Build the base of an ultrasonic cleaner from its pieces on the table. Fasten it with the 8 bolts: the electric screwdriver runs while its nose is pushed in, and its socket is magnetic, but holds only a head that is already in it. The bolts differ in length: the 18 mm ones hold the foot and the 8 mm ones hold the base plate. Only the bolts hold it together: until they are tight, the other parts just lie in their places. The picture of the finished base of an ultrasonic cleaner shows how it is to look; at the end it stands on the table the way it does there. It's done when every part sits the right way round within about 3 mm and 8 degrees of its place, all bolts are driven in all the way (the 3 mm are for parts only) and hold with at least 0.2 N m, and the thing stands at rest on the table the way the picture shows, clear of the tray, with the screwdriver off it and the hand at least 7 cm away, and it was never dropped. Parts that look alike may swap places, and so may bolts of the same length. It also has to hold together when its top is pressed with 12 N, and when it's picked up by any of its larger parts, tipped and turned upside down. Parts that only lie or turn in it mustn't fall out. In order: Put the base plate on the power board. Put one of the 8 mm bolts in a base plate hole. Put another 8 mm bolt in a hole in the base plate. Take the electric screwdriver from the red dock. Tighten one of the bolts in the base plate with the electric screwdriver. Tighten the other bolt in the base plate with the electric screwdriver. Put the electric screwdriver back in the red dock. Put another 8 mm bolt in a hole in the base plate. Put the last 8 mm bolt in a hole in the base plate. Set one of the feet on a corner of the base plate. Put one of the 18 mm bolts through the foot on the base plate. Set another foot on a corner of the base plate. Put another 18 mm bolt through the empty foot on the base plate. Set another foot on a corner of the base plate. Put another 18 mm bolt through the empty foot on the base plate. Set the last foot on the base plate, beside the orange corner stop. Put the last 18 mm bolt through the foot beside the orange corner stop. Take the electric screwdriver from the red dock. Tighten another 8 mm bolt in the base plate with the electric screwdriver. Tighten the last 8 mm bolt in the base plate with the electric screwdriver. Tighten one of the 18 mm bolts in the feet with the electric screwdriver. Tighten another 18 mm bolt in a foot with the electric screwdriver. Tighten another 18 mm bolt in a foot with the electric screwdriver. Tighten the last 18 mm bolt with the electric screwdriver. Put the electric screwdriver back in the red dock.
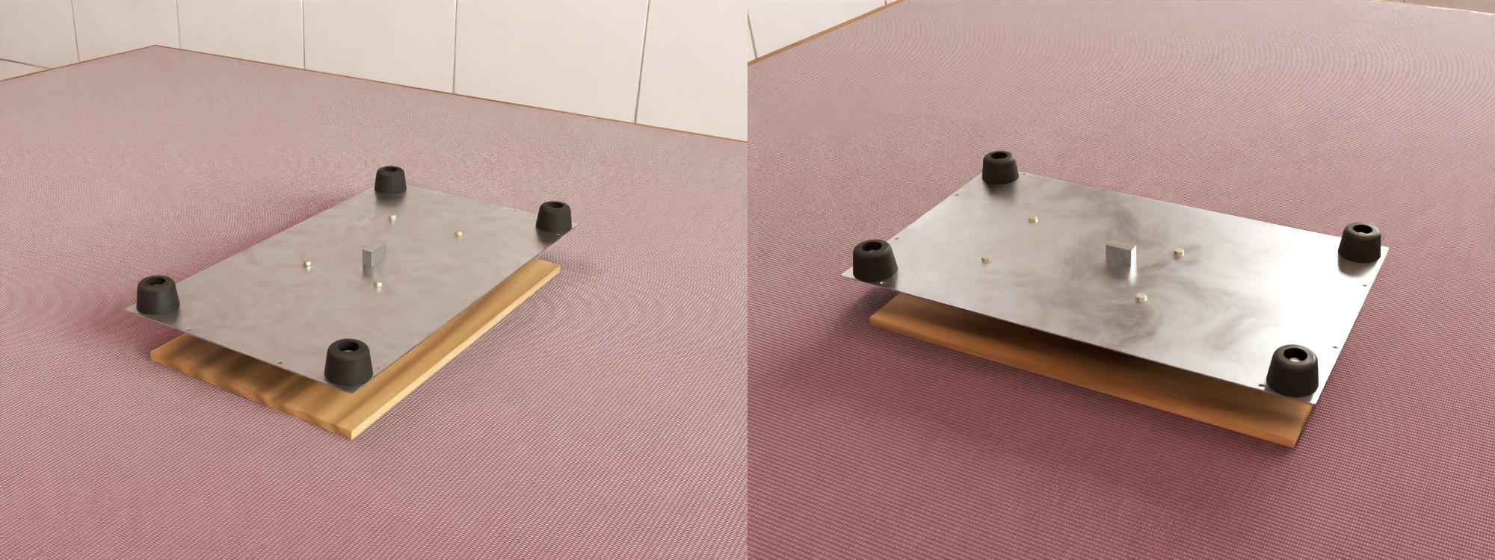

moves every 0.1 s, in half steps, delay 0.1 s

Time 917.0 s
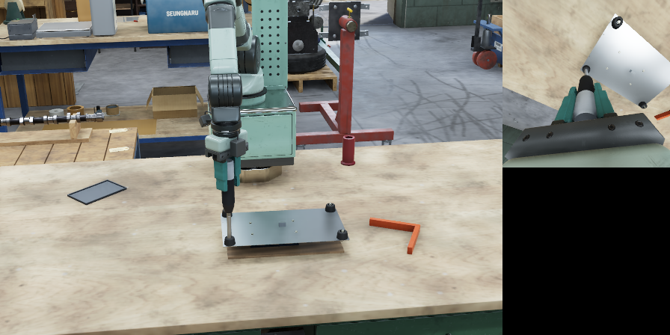C521 R485654619500600499567501574031e482548686

R503510500
hold
R501510502
hold
hold
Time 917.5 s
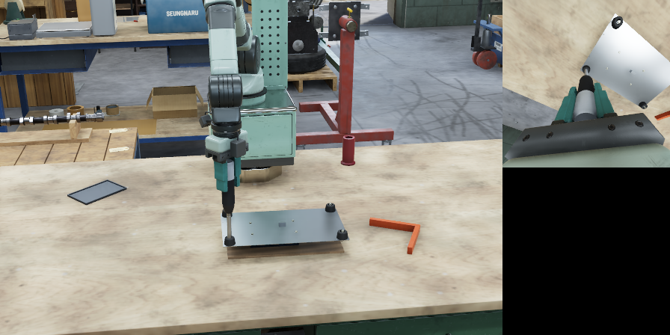C521 R485654619500600499567501574031e482549686

R504510502
hold
hold
R501510502
hold
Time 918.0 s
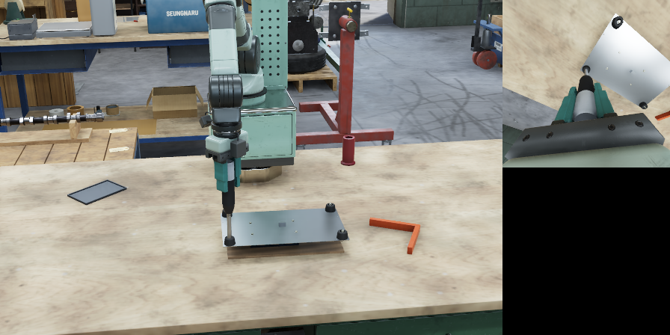C521 R486654619499600499567501574031e482548686

hold
R503510500
hold
R501512502
hold
